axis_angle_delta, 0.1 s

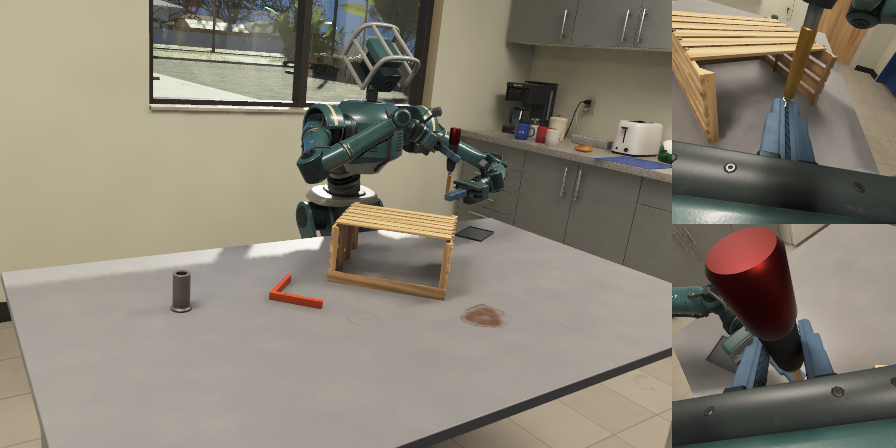R 475 7 303, 48 73 -49, 84 -55 0, 29. L 471 12 176, 5 -98 -18, -100 -5 0, 2. Base. Camera 1801 -1319 589, -79 54 -28, 54 84 8

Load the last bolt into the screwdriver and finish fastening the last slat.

right position: -0.1 0.1 0.1; rotation: 0.00 0.00 1.00 8.0; gripper: 0.0
left position: 0.1 0.0 0.2; rotation: 0.00 0.00 -1.00 8.0; gripper: 0.0
base: 0.0 0.0 0.0
